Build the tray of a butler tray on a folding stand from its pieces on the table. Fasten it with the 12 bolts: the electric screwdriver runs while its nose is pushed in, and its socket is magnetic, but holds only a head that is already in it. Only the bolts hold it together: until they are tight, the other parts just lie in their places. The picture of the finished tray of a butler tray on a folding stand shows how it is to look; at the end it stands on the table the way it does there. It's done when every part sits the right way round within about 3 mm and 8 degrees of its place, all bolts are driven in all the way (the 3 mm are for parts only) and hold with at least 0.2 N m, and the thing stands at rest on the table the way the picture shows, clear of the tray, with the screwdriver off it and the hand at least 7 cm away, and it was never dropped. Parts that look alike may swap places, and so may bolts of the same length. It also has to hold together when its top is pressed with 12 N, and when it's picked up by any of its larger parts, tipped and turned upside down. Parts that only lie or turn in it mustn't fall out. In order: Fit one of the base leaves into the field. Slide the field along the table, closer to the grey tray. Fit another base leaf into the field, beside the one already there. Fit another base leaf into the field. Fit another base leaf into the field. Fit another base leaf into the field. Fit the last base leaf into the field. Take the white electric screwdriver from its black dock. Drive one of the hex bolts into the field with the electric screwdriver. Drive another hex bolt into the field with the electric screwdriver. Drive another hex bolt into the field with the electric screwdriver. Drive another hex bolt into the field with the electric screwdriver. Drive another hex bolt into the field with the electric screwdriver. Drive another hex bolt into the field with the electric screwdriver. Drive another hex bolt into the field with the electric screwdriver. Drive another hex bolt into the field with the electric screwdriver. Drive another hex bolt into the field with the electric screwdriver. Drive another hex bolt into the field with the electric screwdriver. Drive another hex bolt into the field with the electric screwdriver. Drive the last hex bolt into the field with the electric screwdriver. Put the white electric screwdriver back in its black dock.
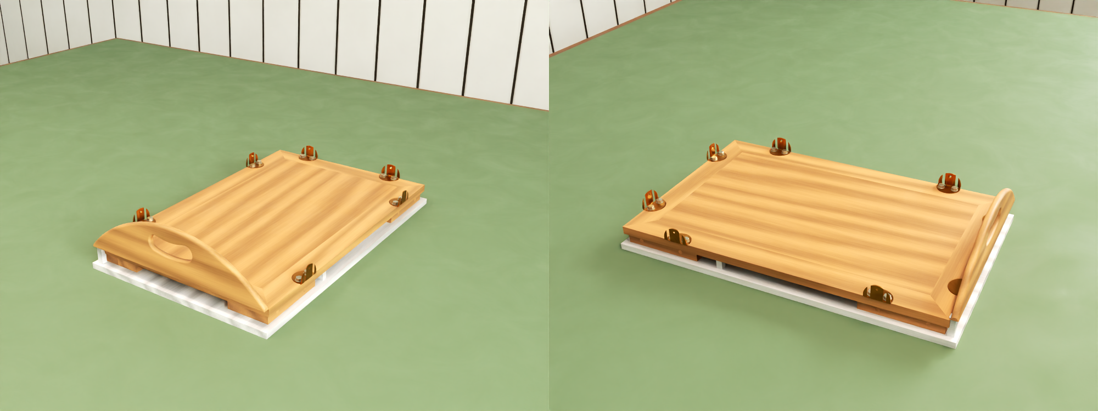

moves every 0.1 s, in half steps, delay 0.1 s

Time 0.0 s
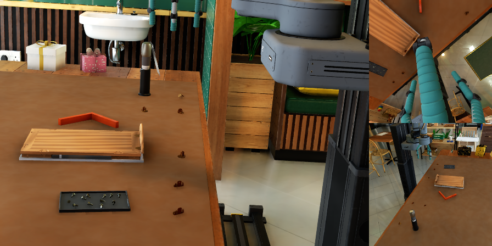C516 R495550655500600500501500600128e527445616

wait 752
R500504500
R500512500e500512500
R500526500e501528499
R500538500e501540499
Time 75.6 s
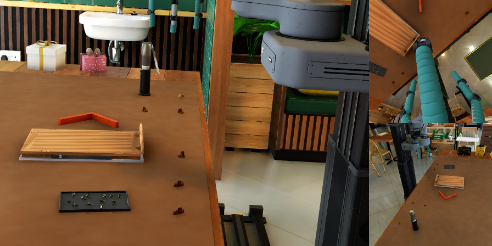C516 R495552655500600500501500600128e526445617

R500546500e501548499
R500554500e501556499
R500562500e501566499
R500568500e503576497
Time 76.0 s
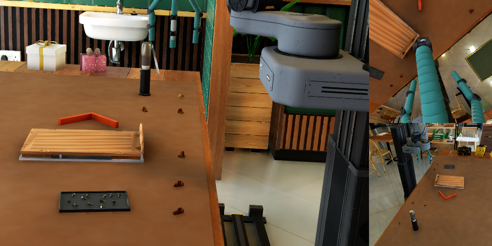C516 R495563655500600500501500600128e526455617

R500570500e507584493
R500568500e512590489
R500564500e516596485
R500558500e520598484
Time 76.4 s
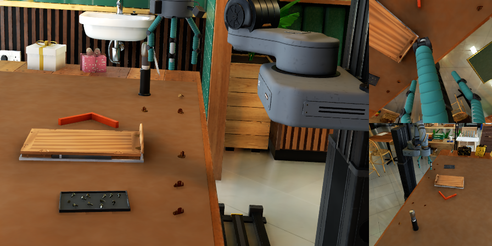C516 R495578655500600500501500600128e524466619

R500550500e525596482
R499540501e526590481
R499528501e526578478
R500516500e523562481
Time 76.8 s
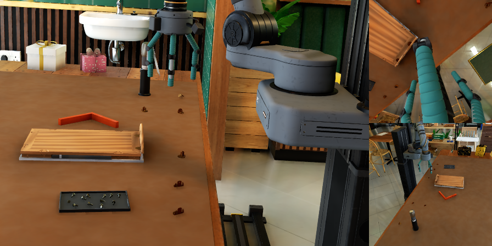C516 R495588655500600500501500600128e524476619

Re519546485
Re513528491
hold
hold
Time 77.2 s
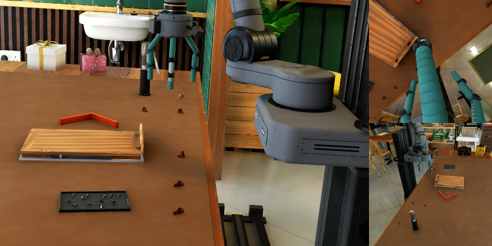C516 R495589655500600500501500600128e527484616

R499502501
hold
hold
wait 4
R500500500500500500460
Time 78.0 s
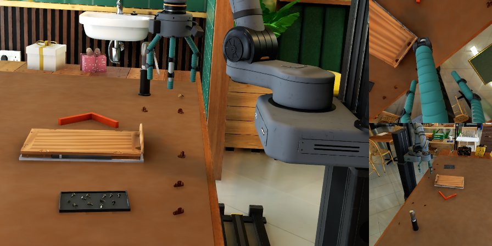C516 R495589655500600500501500600128e527484617

R502504496500506500460
R505512487500514500460
R509524475500526500460
R515534461500538500460
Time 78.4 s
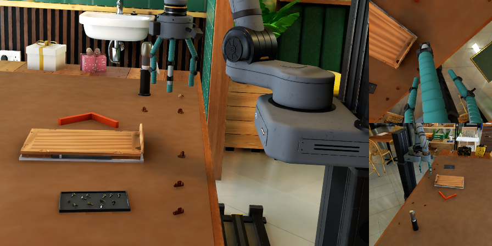C516 R495591653500600500508500600105e526484616

R523546448500552500460
R527556442500564500460
R528560436500568500460
R526562434500568500460
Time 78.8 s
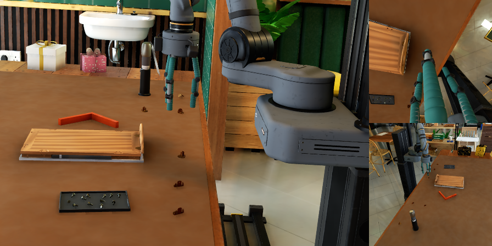C516 R500602642500600500548500588069e525483612

R523556440500560500460
R517546457499544499500e469516490
R514540468499534499500
R511534471500528500500
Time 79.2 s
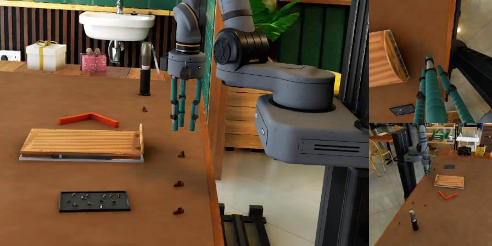C516 R505613631500600499579501562033e520485610

R509526478501522499500
R505516485501514499500
hold
hold
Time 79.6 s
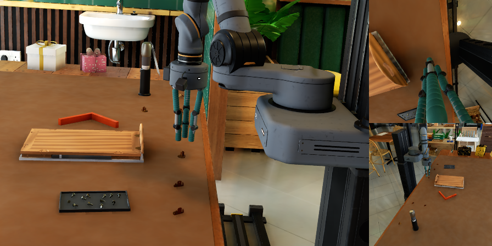C516 R506618626500600500587500550025e516489609

hold
hold
hold
hold
hold
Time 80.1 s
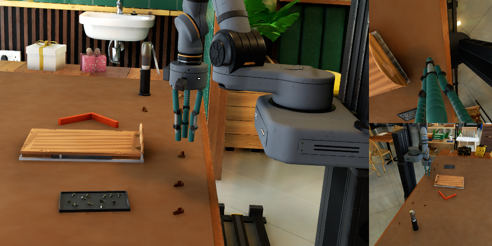C516 R506618626500600500587500550025e516489609

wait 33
R501502499
R502506496
R502514493
R502522490e490518504
R502528490500502500500
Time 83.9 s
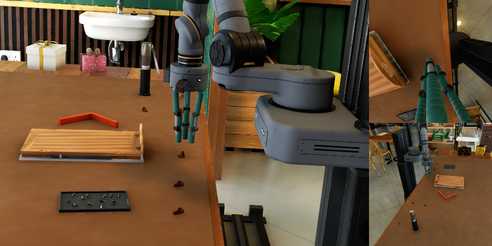C516 R507620626500600500587500550025e515490610

R499530490e488524505
R500528492
R500522494e494520503
R499516499
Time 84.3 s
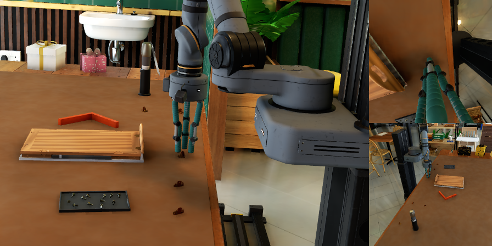C516 R507626623500600500587500549025e513495611

R500510500
R500504500e499506496
hold
hold
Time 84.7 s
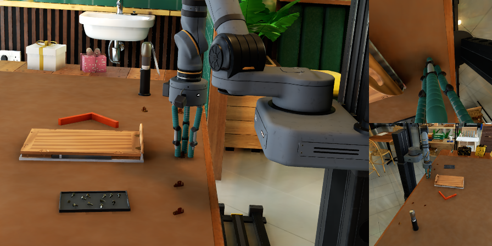C516 R507629623500600500587500549025e512497612

hold
R500500500500500500482
hold
hold
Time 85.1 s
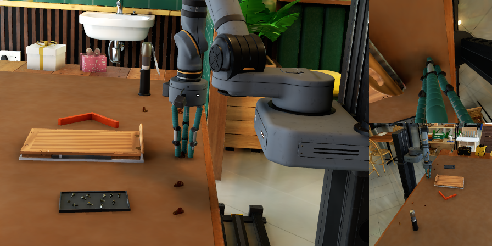C516 R507628623500600500587500549023e512497611

hold
hold
hold
R500500500500500500497
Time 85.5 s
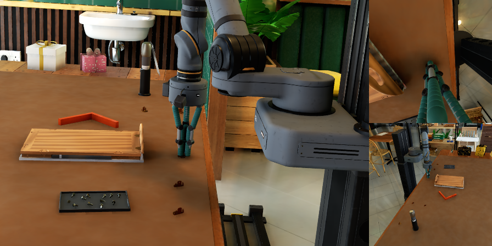C516 R507628623500600500587500549005e512497611

hold
hold
hold
hold
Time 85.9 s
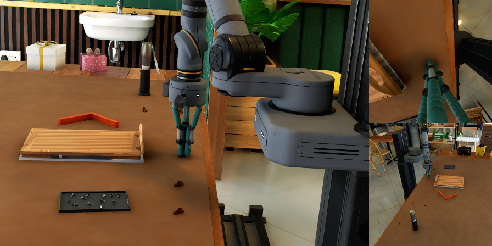C516 R507628623500600500587500549005e512497611

hold
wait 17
R500498500
R500492500
R497482500500502500500
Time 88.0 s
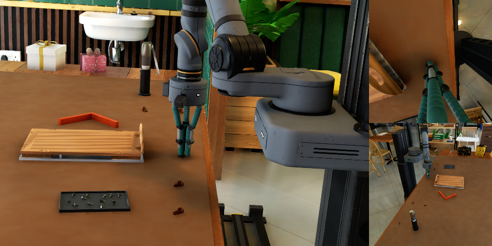C516 R507628623500600500587500549004e512497611

R492466497500506500500e511480459
R479454492500514500500e512476437
R465444486500522500500
R451440483499532499500e501480425
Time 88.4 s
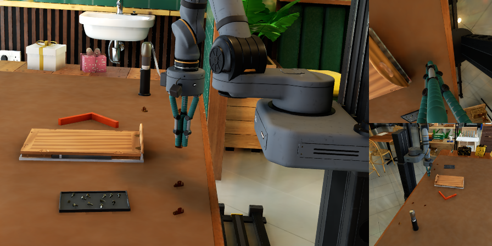C516 R503620622500600500591500542004e515493603

R436444481499542499500
R423454476500550500500
R415468473500554500500
R408480471499558501500
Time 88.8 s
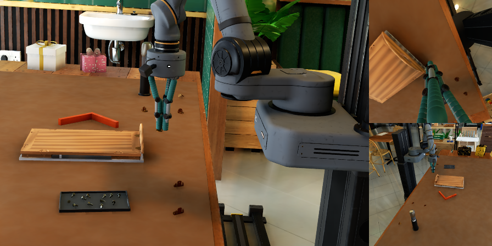C516 R489609617501600500599499511004e513490589

R402486471499562501500
R400490473500562503500
R399494474501562501500
R399496474501562501500
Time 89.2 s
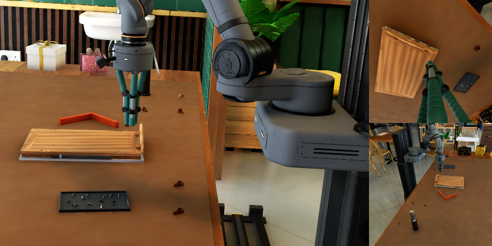C516 R468606611501600500594499466004e504493584

R399502474500562503500
R399508474500562503500
R400512473500562503500
R400514473500562503500
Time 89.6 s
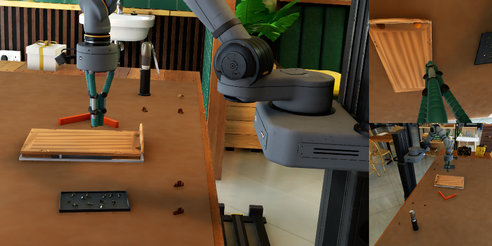C516 R446606606501600500568499427004e492501582

R402514477500562503500
R407514480500560503500
R419514483500552503500
R435514486500540503500
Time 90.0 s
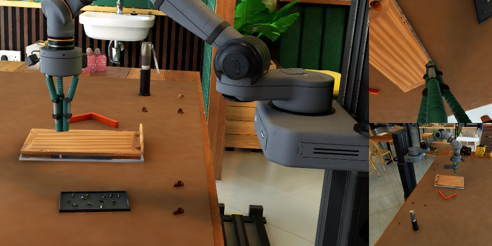C516 R426609600501600500529499404004e478513581

R458512490500528503500
R475508493500518503500
hold
hold
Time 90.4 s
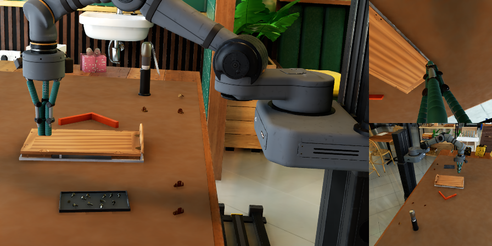C516 R418611598501600500510500401004e472521581

hold
hold
hold
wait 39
R500504500
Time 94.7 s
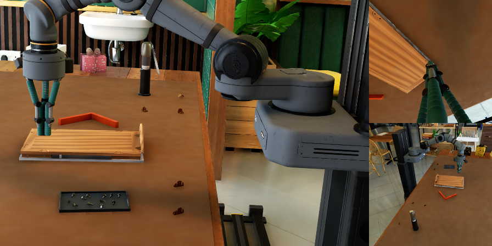C516 R418611598500600500511500401004e472521581

R499510501
R497520500
R499532499
R499538499
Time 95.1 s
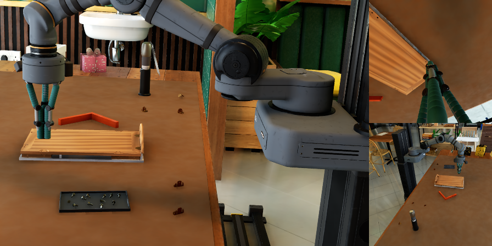C516 R417614598500600500511500401004e471522581

R499536499
R499532496501502501500
R500522497
R500512497500500500500
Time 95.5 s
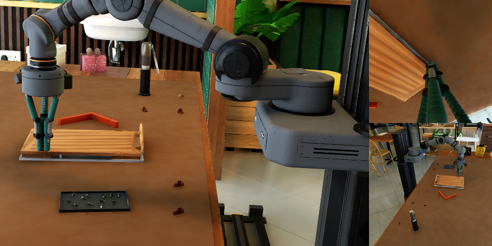C516 R417622597500600500510500400004e470526581

R499506501
hold
hold
hold
R500502506
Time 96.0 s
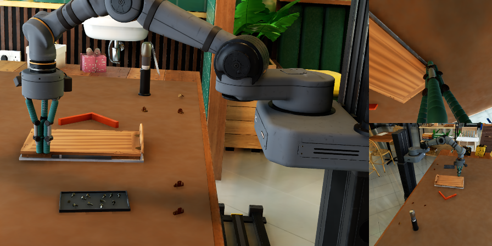C516 R417623597500600500510500401004e469527581

R500502508
R500502508
R498502507
R500502506
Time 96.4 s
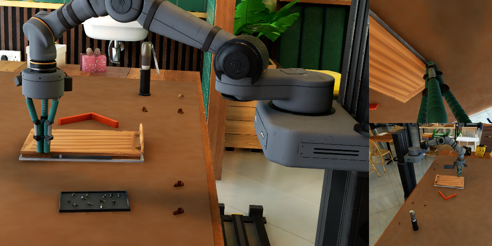C516 R417623598500600500510500401004e469527582

R503502506
hold
R501502504
R500502506
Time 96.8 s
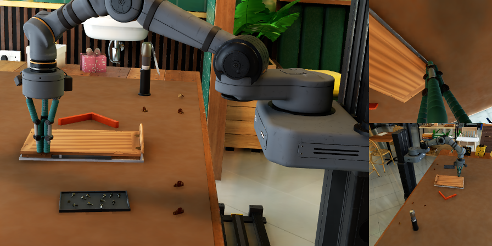C516 R417623599499600500510500401004e469527582

R497502506
R497502506
R497500508
R500500506
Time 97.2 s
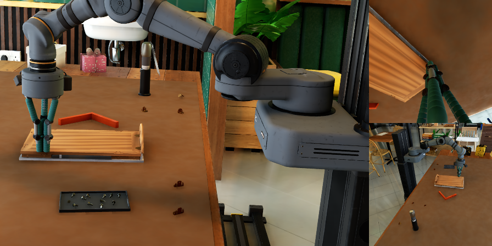C516 R416623600500600500510500400004e469528583

hold
R500500503
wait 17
R500500503500500500506
hold
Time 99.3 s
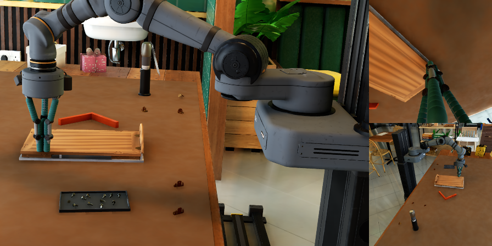C516 R416623600500600500510500401004e469528583

hold
hold
hold
R500496500
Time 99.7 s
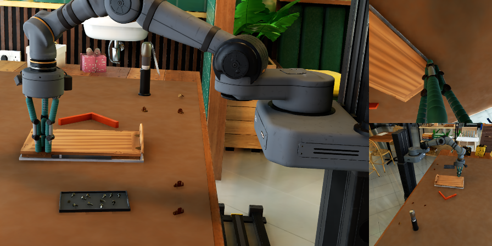C516 R416623600500600499510500401012e469528583

R499490499
R502480496
R504470493500500500512
R506466492
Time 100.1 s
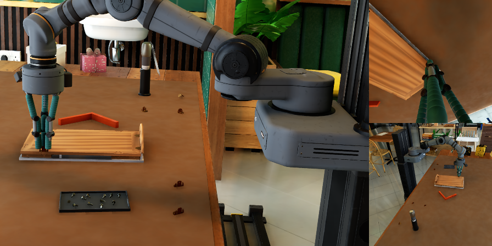C516 R417620600500600500510500401012e469527583

R506466492
R507470493
R507478493
R504488496
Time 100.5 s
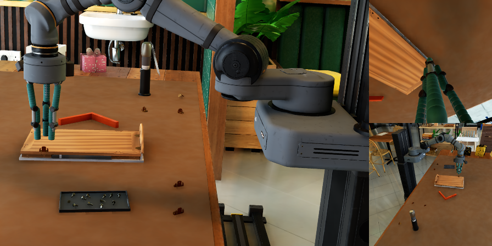C516 R418613598499600500510500401024e472521581

R501496499
hold
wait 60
R500498500
R503494500
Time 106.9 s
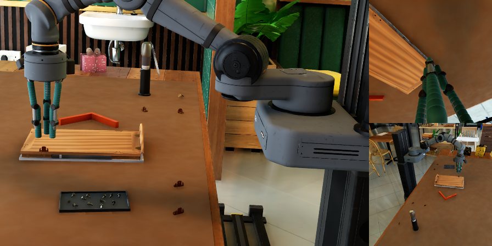C516 R418612598500600500510500401024e472520581

R510488505500502500520
R524486514500506500500
R539484521500510500500
R556480530500514500500
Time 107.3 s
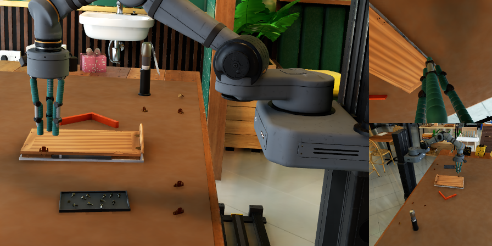C516 R421610599500600500508500400032e474518581

R570476536501518499500
R579474541501520499500
R583476542500520497500
R585482547499522499500
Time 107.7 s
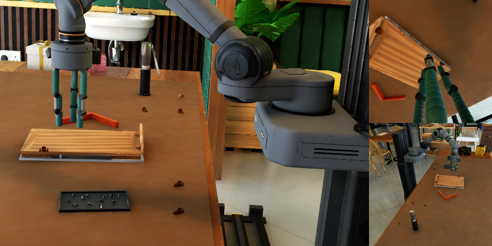C516 R435605607499600500496500400044e485508582

R583488551499522499500
R583494551500522497500
R585498550500522497500
R587504550500522497500
